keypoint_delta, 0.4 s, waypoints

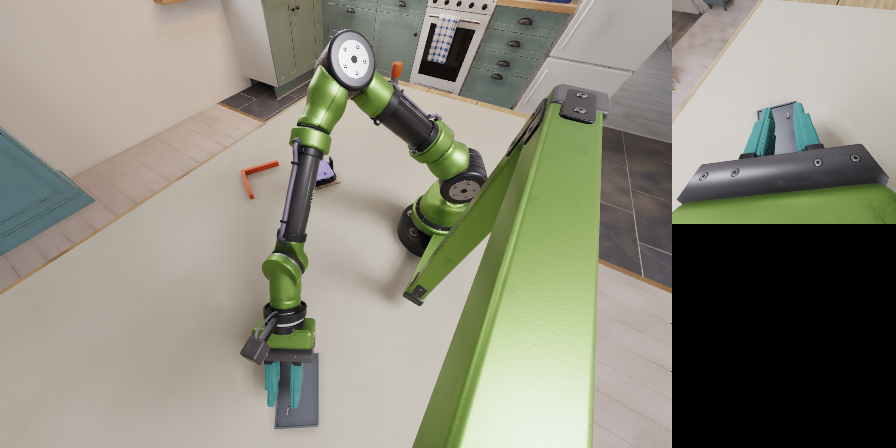R -86 471 -11, -2 64 -77, -100 1 4, 28. Camera 1297, 0 81 59, 100 0 0

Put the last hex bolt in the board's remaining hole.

R500514480494499498494498500
